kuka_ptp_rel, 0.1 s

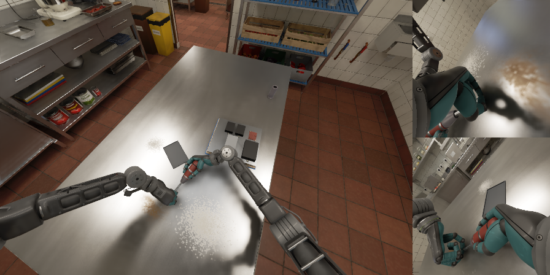R joints 24 9 -36 75 83 -71 18, 432 90 810, -72 63 -29, 69 63 -36, 26, tips 15 23 124, 23 63 125, 6 66 126, -10 43 56. L joints 60 63 -98 114 107 -47 -107, 339 164 760, 21 -22 -95, 67 75 -2, 0, tips 19 -39 106, 19 -52 108, 7 -45 63, -10 -43 56. Torso joints 328. Base. Head 0 58. Camera 228 0 1477, 52 0 -85, 0 -100 0

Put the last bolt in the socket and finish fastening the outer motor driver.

R: PTP_REL {A1 -0.27, A2 0.08, A3 -0.07, A4 0.36, A5 -0.10, A6 0.12, A7 0.12}
R: GRIP(11.4)
